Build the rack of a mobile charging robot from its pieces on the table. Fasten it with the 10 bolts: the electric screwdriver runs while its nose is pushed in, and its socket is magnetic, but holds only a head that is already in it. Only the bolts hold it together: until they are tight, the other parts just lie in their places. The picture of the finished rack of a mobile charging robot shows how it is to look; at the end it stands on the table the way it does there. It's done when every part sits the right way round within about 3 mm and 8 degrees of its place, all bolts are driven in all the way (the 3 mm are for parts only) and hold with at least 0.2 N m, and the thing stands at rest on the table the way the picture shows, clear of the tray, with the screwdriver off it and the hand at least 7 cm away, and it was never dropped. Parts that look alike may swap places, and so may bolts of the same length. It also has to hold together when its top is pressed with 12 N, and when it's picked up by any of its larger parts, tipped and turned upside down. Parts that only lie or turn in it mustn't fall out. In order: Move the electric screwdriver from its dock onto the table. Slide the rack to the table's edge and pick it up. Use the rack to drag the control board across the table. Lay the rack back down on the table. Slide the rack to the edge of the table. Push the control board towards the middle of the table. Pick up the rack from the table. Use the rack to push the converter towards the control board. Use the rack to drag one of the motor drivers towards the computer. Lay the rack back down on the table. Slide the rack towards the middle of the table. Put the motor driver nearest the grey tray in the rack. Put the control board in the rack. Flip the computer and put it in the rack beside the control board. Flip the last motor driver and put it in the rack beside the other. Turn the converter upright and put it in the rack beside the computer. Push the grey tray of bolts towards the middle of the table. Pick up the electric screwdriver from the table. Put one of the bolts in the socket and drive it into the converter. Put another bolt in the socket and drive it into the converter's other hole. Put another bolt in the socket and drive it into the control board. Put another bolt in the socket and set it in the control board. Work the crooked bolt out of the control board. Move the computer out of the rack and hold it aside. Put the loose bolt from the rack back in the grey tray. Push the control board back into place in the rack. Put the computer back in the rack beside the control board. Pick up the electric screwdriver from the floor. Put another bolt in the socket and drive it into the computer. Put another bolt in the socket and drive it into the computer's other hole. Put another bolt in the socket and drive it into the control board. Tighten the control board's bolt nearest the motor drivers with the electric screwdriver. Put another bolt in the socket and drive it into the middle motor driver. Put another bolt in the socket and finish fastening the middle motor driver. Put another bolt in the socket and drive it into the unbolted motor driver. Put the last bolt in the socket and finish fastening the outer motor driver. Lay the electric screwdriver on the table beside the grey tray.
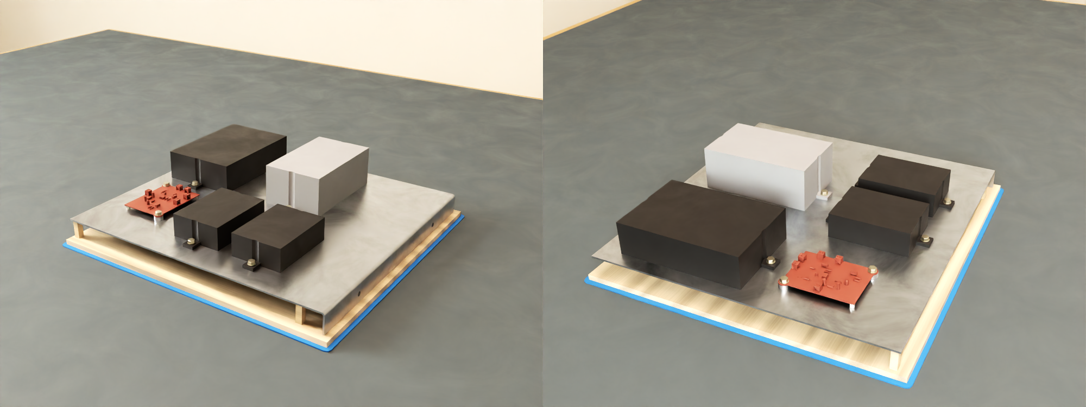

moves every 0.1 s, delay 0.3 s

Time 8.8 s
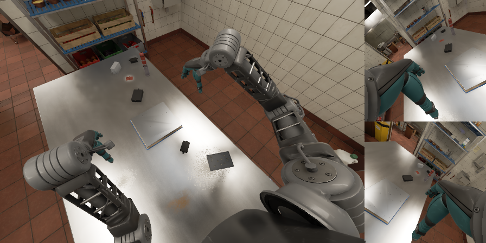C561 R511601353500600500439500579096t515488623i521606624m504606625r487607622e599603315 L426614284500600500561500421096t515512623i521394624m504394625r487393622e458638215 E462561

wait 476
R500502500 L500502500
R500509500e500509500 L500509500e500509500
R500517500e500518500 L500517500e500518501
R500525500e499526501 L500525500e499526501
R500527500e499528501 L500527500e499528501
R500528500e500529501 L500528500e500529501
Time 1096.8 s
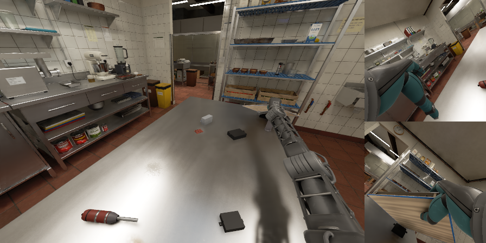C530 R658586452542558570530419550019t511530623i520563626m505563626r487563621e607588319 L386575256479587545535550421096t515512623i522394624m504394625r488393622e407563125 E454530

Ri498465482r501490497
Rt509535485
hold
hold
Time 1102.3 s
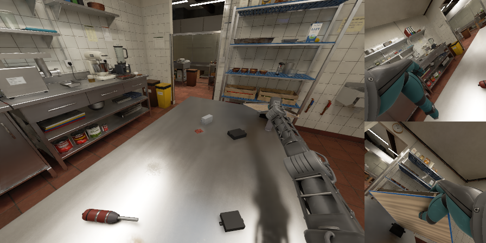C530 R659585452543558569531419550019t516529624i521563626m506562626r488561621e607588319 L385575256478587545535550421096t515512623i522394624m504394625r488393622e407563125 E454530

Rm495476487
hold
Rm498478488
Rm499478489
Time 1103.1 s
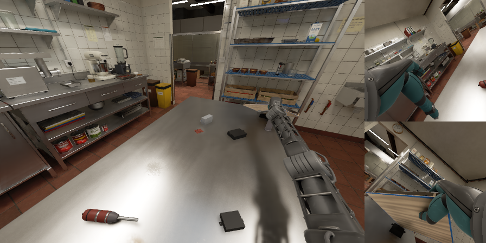C530 R659585452543558569530419550019t516529624i522563626m511562626r488562621e607588319 L385575256478587545535550421096t515512623i522394624m504394625r488393622e407563125 E454530

Rm501480490
Ri499464482m503482492
Rt507537483m505484493r501493497
Rm503482491
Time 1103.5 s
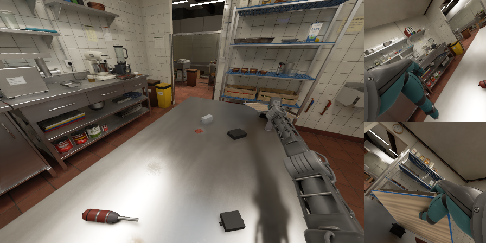C530 R659585452543558569530419550018t516529624i520563626m500561625r487560621e607588319 L385575256478587545535550421096t515512623i522394624m504394625r488393622e407563125 E454530

Rm502481490
Rm501480490
hold
Rm503482491
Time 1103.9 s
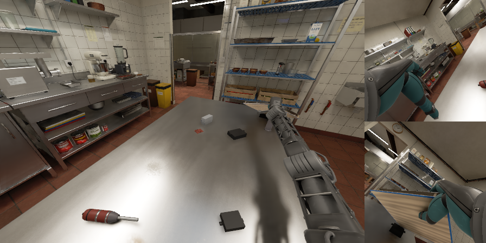C530 R659585452543558569531419550018t516529624i520563626m504562626r488560621e607588319 L385575256478587545535550421096t515512623i522394624m504394625r488393622e407563125 E454530

Rt506537483
hold
Rm502480490
hold
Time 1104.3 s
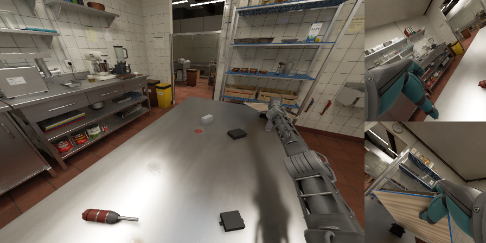C530 R659585452543558569531419550018t516529624i520563626m502562626r487560621e607588319 L385575256478587545535550421096t515512623i522394624m504394625r488393622e407563125 E454530

hold
Rm500479489
hold
hold
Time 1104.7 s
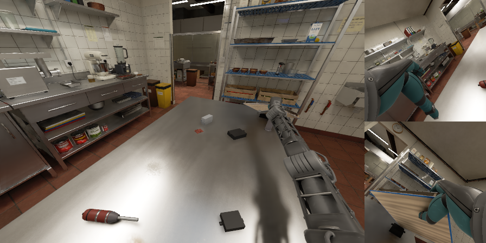C530 R659585452543558569531419550018t516529624i521563626m505562626r488560621e607588319 L385575256478587545535550421096t515512623i522394624m504394625r488393622e407563125 E454530

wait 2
Rm499478488
hold
Rm500478489
Rt505537484m501479490
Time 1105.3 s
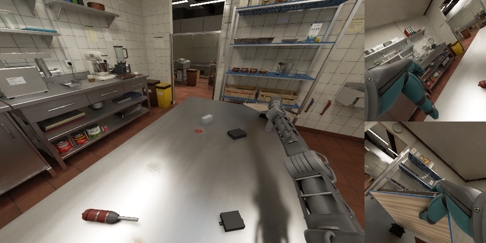C530 R659585452543558569531419550018t516529624i521563626m506562626r488560621e607588319 L385575256478587545535550421096t515512623i522394624m504394625r488393622e407563125 E454530

Rm503481491
Rm505483492
Rm503481490
Rm501479489r501493498
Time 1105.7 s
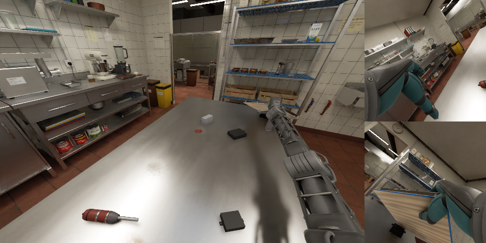C530 R659585452543558569530419550018t516529624i520563626m501561626r487559620e607588319 L385575256478587545535550421096t515512623i522394624m504394625r488393622e407563125 E454530

hold
Rm503481490
Rr501492497
hold
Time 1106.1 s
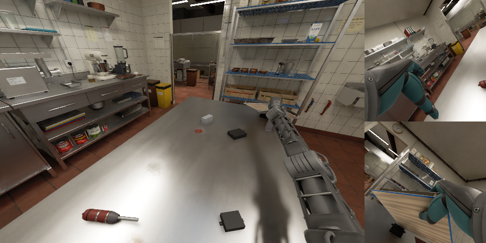C530 R659585452543558569530419550018t515529624i520563626m503561626r488560621e607588319 L385575256478587545535550421096t515512623i522394624m504394625r488393622e407563125 E454530

Rm502480490
Rm502480489
Rt505537483m501479489
Rm499478488
Ri498465482m496476486
hold
Rm498477487
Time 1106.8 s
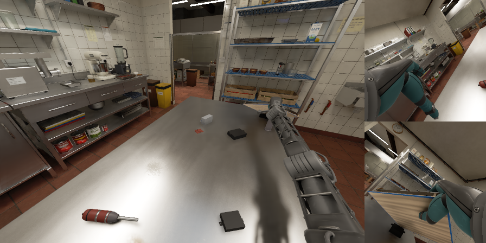C530 R659585452543558569530419550019t516529624i522562626m510562626r488561621e607588319 L385575256478587545535550421096t515512623i522394624m504394625r488393622e407563125 E454530

Rm501480490
hold
hold
Rm504482491
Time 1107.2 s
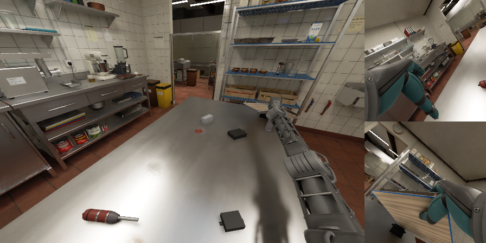C530 R659585452543558569530419550018t515529624i520563626m503561625r488560621e607588319 L385575256478587545535550421096t515512623i522394624m504394625r488393622e407563125 E454530

hold
hold
Rm504481491
Rt504537484
Rm502480490
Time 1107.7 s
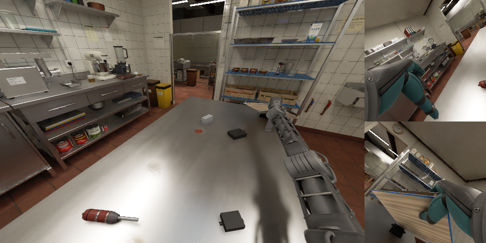C530 R659585452543558569530419550018t515529624i520563626m501561625r488559621e607588319 L385575256478587545535550421096t515512623i522394624m504394625r488393622e407563125 E454530

Rm500478489
Rm502480489
Rt504537483m505482491
Rm501480489
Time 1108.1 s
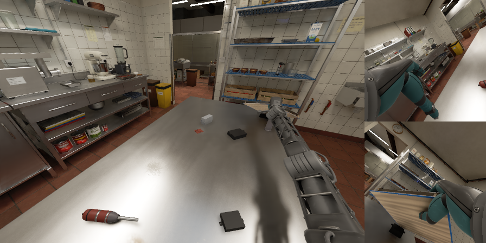C530 R659585452543558569530419550018t515529624i520563626m501561625r488559621e607588319 L385575256478587545535550421096t515512623i522394624m504394625r488393622e407563125 E454530

Rm497477487
Rm502480490
hold
Rm501479489
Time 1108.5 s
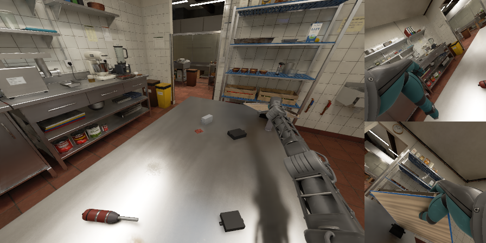C530 R659585452543558569530419550018t515529624i520563626m501561625r488559621e607588319 L385575256478587545535550421096t515512623i522394624m504394625r488393622e407563125 E454530

hold
hold
Rm502480490
hold
hold
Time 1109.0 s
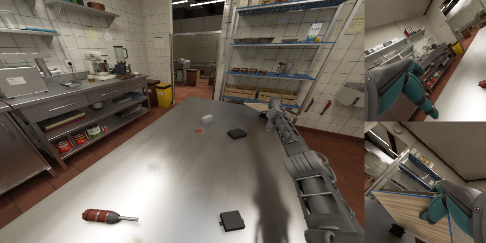C530 R659585452543558569530419550018t515529624i520563626m503561625r488560621e607588319 L385575256478587545535550421096t515512623i522394624m504394625r488393622e407563125 E454530

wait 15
Rm502479489
hold
Rm503480490
Rm505482491
Rt503537483m504481490
hold
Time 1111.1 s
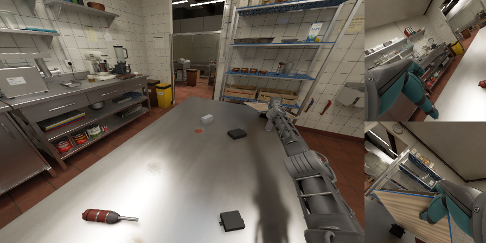C530 R659585452543558569530419550018t515528624i520563626m500560625r487558621e607588319 L385575256478587545535550421096t515512623i522394624m504394625r488393622e407563125 E454530

hold
hold
hold
hold
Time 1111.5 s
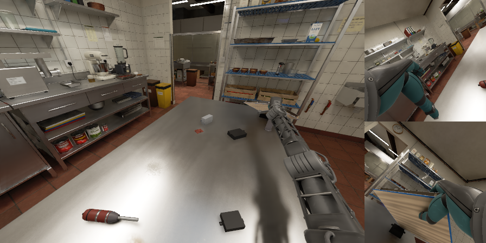C530 R659585452543558569530419550018t515528624i520563626m499560625r487558621e607588319 L385575256478587545535550421096t515512623i522394624m504394625r488393622e407563125 E454530

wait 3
Rm505480490
hold
Rt502537483
Rm500479488
Rr501492497
hold
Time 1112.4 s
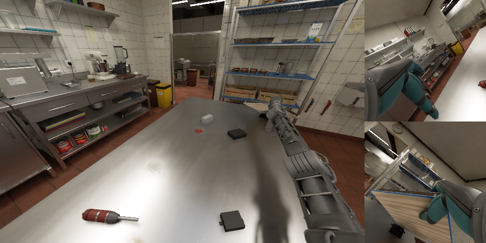C530 R659585452543558569530419550018t515529624i521563626m505561626r488560621e607588319 L385575256478587545535550421096t515512623i522394624m504394625r488393622e407563125 E454530

Rm504480489
hold
hold
R498498495
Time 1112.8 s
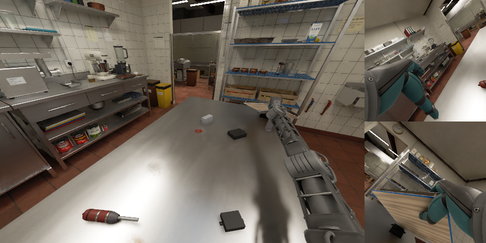C530 R659585452543558569530419550018t515529624i520563626m501561625r488559621e607588319 L385575256478587545535550421096t515512623i522394624m504394625r488393622e407563125 E454530

R493495494494502503500m505480489
R489492493493502503500
R487491492493502504500
R486492492
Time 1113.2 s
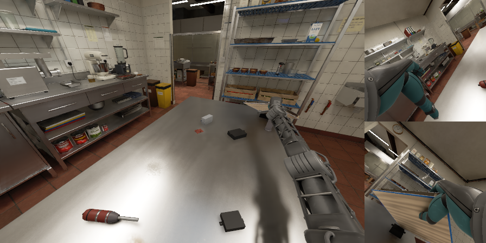C530 R659585452543558569530419549018t515528624i520563626m500560625r488559621e608588319 L385575256478587545535550421096t515512623i522394624m504394625r488393622e407563125 E454530

R485493493494501505500
R485494493494501505500t503539483
R484494493495501505500
R483494493495501505500e501498499
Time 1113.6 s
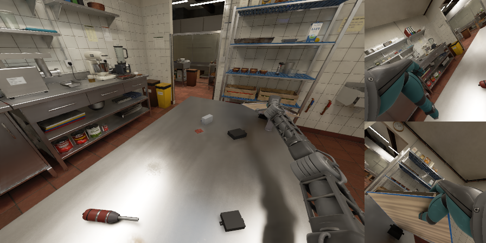C530 R654582450545560566531420551018t515527624i521561626m509561625r489559621e613587316 L385575256478587545535550421096t515512623i522394624m504394625r488393622e407563125 E454530

R484494493495501506500e499499501 Le500500500
R485494493495501506500e499498502
R485496493495501505500e500499501 Le501505501
R484494493495501506500t504539483m496479489e500496502
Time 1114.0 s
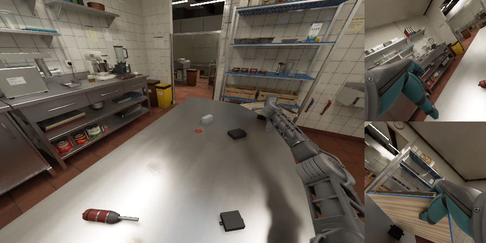C530 R648580447545562564533422553018t515527624i521561626m509561625r489560621e615587314 L385575256478587545535550421096t515512623i522394624m504394625r488393622e407563125 E454530

R483495493 Le501505501
R484493493495501506500
R485495493495501506500
R489493494t505539483
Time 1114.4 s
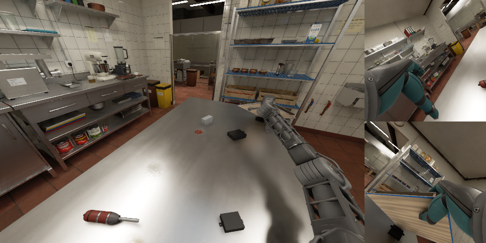C530 R644580448546564561536424554019t515528624i521561626m508561625r489560621e615590317 L386576258479587545535550421096t515512623i522394624m504394625r488393622e408563128 E454530

hold
hold
hold
hold
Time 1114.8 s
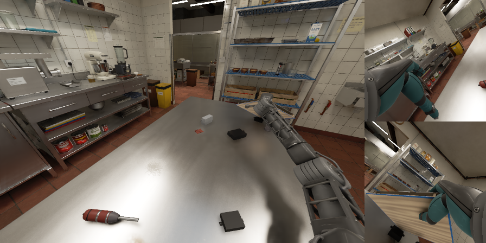C530 R637578444545566560538425554018t515527624i521561626m507560625r489559621e614591314 L385575256478587545535550421096t515512623i522394624m504394625r488393622e407564125 E454530

hold
Rt506539483
hold
Rt506539482
hold
hold
Rm498479488
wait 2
Rm500480489
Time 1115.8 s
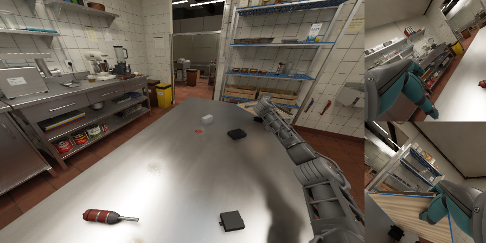C530 R638577446546566559538425554018t515527624i521561626m507560625r489559621e615589317 L386574258478587545535550421096t515512623i522394624m504394625r488393622e408563128 E454530

hold
Rm502481490
Rm505484492r501493497
hold
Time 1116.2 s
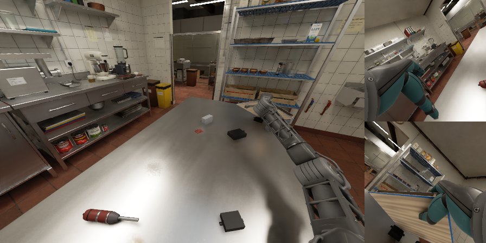C530 R638577446545566559538425554018t515527624i520561626m501559625r488558621e615589317 L386574258478587545535550421096t515512623i522394624m504394625r488393622e408563128 E454530

hold
Rm504483491
hold
Rm502482490
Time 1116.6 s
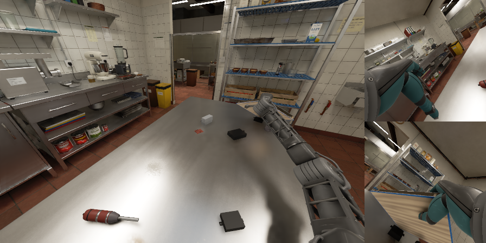C530 R638577446546566559538425554018t515527624i520561626m501559625r488558620e615589317 L386574258478587545535550421096t515512623i522394624m504394625r488393622e408563128 E454530

Rm500480489
Rm501481490r500493497
Rt504539483m505484492r501494498
Rr501494498
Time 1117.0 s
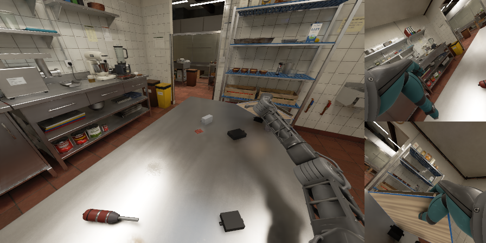C530 R638576446546566559538425554018t516527624i521561626m501559624r488558621e615589317 L386574258478587545535550421096t515512623i522394624m504394625r488393622e408563128 E454530

Rm504483491
Rm503482490r501492497
Rm501481490
Rm498480489
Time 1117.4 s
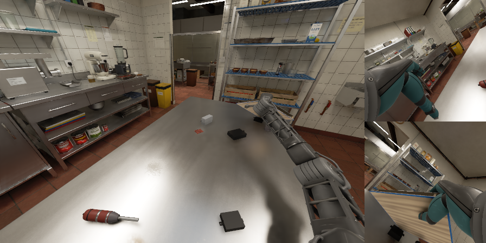C530 R638576446546566559538425554018t515527624i520561626m503560625r488558621e615589317 L386574258478587545535550421096t515512623i522394624m504394625r488393622e408563128 E454530

Rm496479489
Rm498480489
R499498498m503483491
Rm501482490
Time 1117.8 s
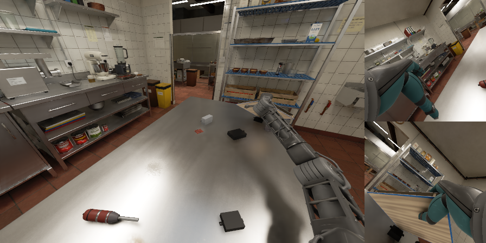C530 R638576446546566559538425554018t515527624i521561626m503559625r488558621e615589317 L386574258478587545535550421096t515512623i522394624m504394625r488393622e408563128 E454530

Rm499481489
Rt504539482m501482490
Rm499481489
Rm498480489
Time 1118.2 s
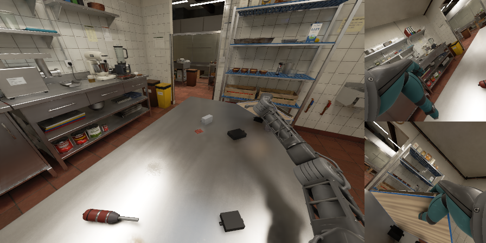C530 R638576446546566559538425554018t515527624i521561626m505560625r488558621e615590317 L386574258478587545535550421096t515512623i522394624m504394625r488393622e408563128 E454530

Rm501482490
hold
Rm502482491
Rm505485493r501492497
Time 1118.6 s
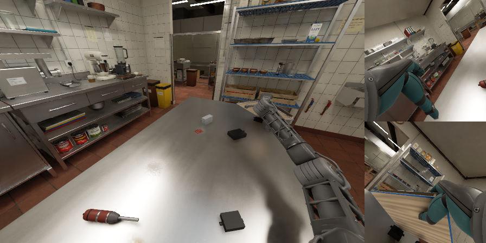C530 R638576446546566559538425554018t515527624i520561626m504560625r488558621e615590317 L386574258478587545535550421096t515512623i522394624m504394625r488393622e408563128 E454530

Rm503483492
Rm500481490
Rm502483491r501491496
hold
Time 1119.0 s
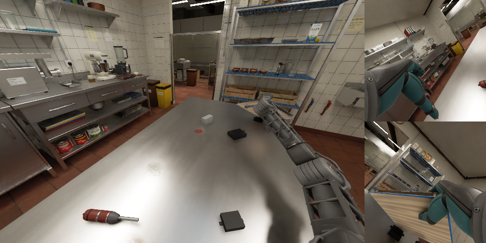C530 R638576446546566559538425554018t515527624i521561626m504560625r488558621e615590317 L386574258478587545535550421096t515512623i522394624m504394625r488393622e408562128 E454530

hold
Rm504484492
Rm505484492
Rt503539482
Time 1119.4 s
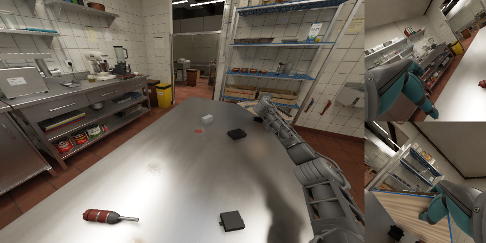C530 R638576446546566559538425554018t515527624i520561626m500559624r488557621e615590317 L386574258478587545535550421096t515512623i522394624m504394625r488393622e408563128 E454530

hold
Rm501482491
hold
hold
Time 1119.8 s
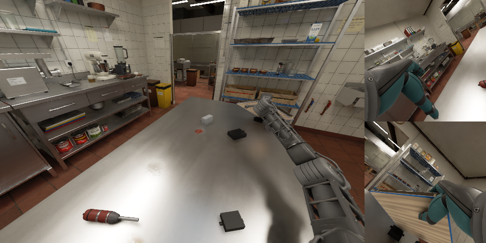C530 R638576446546566559538425554018t515527624i521561626m504559625r488558621e615590317 L386574258478587545535550421096t515512623i522394624m504394625r488393622e408563128 E454530

Ri499466482m505484492
hold
hold
hold
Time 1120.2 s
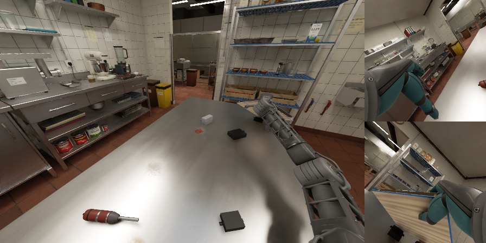C530 R638576446546566560538425554018t515527624i520561626m500558624r488556621e615590317 L386574258478587545535550421096t515512623i522394624m504394625r488393622e408563128 E454530

Rm504483491
hold
hold
hold
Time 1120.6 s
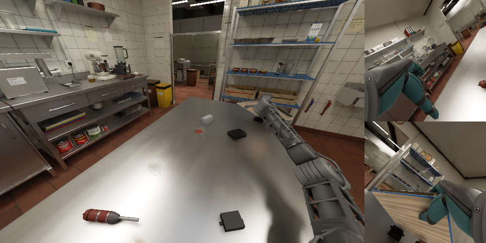C530 R638576446546566559538425554018t515527624i520561626m501559624r488557621e615590317 L386574258478587545535550421096t515512623i522394624m504394625r488393622e408563128 E454530

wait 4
Rm498482491
hold
hold
hold
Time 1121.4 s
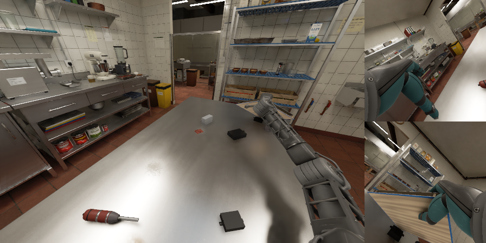C530 R638576446546566559538425554018t515527624i521561626m507560625r488558621e615590317 L386574258478587545535550421096t515512623i522394624m504394625r488393622e408563128 E454530

hold
Rm504483492
hold
hold
Rm498482491
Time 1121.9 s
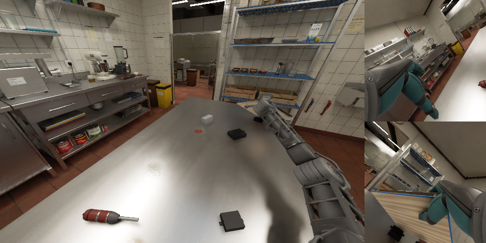C530 R638576446546566560538425554018t515527624i520561626m501559624r488557621e615590317 L386574258478587545535550421096t515512623i522394624m504394625r488393622e408563128 E454530

hold
hold
Rm505484492
hold
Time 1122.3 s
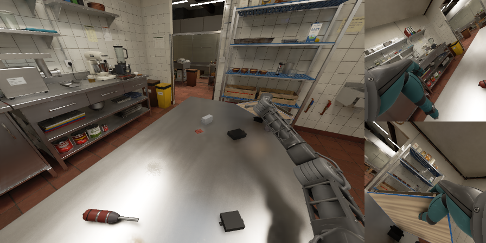C530 R638576446546566560538425554018t515527624i521561626m505560625r488558621e615590317 L386574258478587545535550421096t515512623i522394624m504394625r488393622e408563128 E454530

Rm504483491
hold
hold
hold
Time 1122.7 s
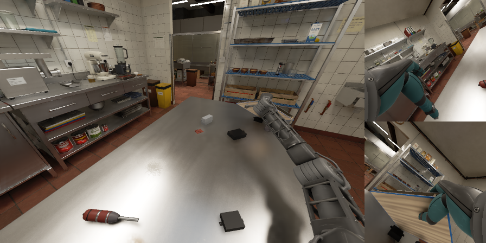C530 R638576446546566560538425554018t515527624i521561626m505559625r488558621e615590317 L386574258478587545535550421096t515512623i522394624m504394625r488393622e408563128 E454530

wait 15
L499499500
Rt504540483 L499497500
L499494500e501494500
R499499499 L500491500
Rt504540482 L500488500e500488500
L499487500e500486500
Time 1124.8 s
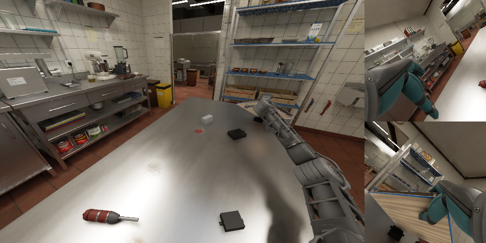C530 R638576446546566559538425554018t515527624i521561626m505559625r488558621e615590317 L386574258478587545535550421096t515512623i522394624m504394625r488393622e408562128 E454530

L499484500e500483499
Ri498467483 L499484500e500483499
L500481500e500481500
R499501499e499483500 L499480500e500480500
